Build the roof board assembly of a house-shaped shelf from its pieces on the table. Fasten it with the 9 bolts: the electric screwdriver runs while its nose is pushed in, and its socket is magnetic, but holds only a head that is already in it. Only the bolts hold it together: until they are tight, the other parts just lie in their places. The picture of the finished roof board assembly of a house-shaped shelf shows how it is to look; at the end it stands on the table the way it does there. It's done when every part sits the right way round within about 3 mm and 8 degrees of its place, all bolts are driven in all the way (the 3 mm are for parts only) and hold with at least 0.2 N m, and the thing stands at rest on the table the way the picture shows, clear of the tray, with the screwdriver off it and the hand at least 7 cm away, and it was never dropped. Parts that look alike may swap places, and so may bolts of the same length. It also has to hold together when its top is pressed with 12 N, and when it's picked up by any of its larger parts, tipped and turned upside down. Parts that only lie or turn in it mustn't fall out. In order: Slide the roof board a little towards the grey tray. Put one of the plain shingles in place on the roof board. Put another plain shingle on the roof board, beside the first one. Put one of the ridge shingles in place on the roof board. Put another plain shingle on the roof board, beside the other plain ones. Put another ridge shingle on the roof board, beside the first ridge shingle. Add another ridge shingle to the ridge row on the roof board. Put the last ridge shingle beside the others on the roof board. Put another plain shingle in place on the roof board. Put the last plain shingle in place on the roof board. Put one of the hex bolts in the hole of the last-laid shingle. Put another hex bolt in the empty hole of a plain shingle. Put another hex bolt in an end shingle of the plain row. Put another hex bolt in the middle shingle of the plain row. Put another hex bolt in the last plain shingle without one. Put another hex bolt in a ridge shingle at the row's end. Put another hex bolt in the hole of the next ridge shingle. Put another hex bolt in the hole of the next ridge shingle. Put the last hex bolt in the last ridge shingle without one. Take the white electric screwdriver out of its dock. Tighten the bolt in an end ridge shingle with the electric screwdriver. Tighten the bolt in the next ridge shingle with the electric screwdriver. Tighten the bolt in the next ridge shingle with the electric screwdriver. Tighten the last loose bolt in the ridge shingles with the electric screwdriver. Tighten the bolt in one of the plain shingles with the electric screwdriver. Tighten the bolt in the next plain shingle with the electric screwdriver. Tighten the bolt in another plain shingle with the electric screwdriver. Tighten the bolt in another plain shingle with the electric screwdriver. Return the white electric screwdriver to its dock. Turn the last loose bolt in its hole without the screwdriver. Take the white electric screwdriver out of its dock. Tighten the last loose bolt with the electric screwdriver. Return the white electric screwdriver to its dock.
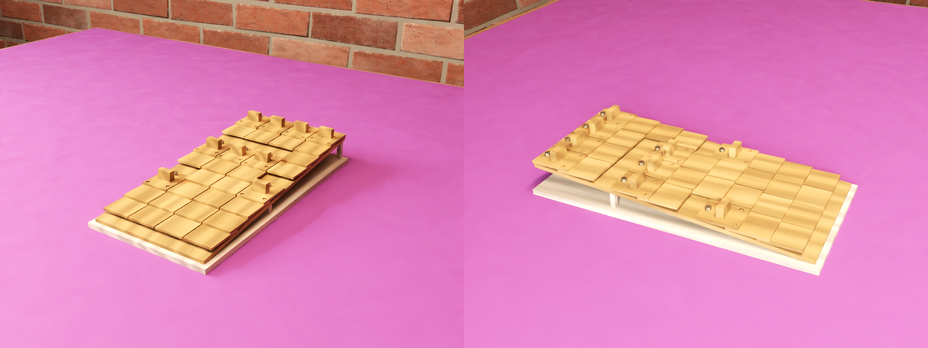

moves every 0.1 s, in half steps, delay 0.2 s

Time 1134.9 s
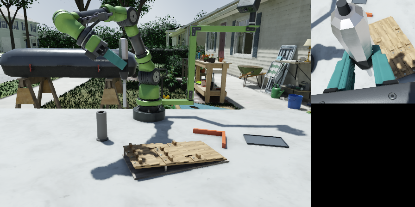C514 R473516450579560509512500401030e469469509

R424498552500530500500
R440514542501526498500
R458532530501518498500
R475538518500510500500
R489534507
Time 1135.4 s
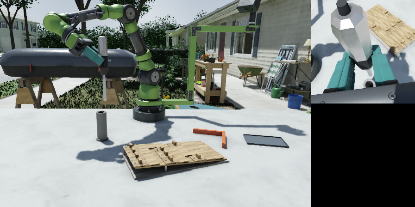C514 R453515464579560487484500401030e467466519

R497522500
hold
R500500500
hold
hold
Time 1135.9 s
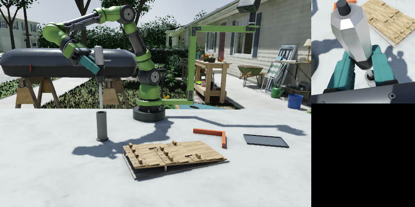C514 R449522466578560483479500402030e465467519

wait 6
R498506499
R498518499
R497532500
R496542499
R496552499
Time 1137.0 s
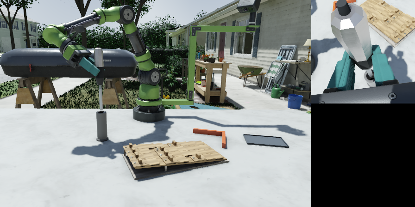C514 R449524466578560483480500402030e465467518

R496560502
R497566503
R499564502
R500556500
R500540500
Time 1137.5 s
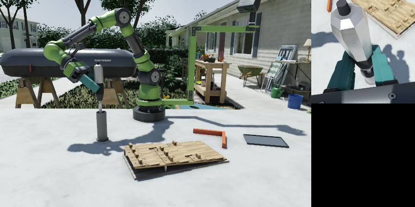C514 R448541466578560483480500402030e461470514

R500526500
R500520500
R500518500
R502516501
R502514501
